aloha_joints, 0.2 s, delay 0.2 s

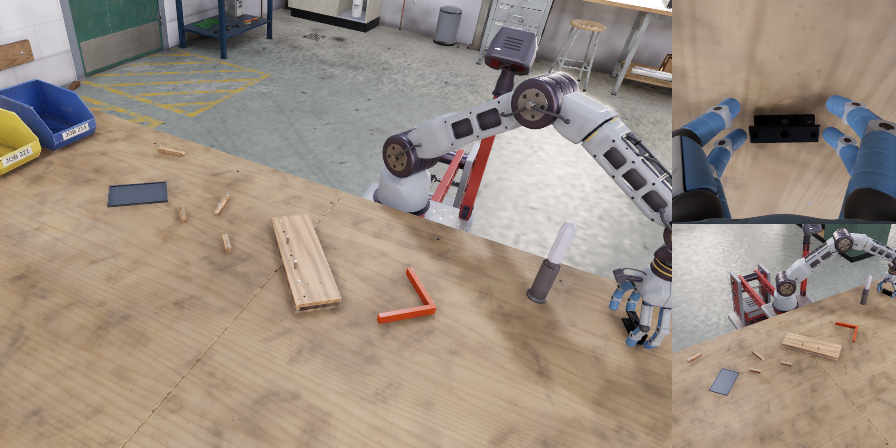R joints -64 44 71 0 65 -133, 616 613 25, 0 0 -100, -95 -30 0, 85, tips 18 -51 146, 18 50 147, -18 51 146, -18 -50 147. Torso joints 200. Base. Camera 1562 265 764, -75 -28 -59, -42 91 9
[-1.123, 0.766, 1.240, -0.003, 1.133, -2.327, 0.68, 0.018, -0.051, 0.146, 0.018, 0.050, 0.147, -0.018, 0.051, 0.146, -0.018, -0.050, 0.147, 0.200, 0.000, 0.000, 0.000]

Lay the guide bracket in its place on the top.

[-1.123, 0.770, 1.244, -0.002, 1.125, -2.327, 0.68, 0.018, -0.051, 0.147, 0.018, 0.050, 0.147, -0.018, 0.051, 0.146, -0.018, -0.050, 0.147, 0.200, 0.000, 0.000, 0.000]
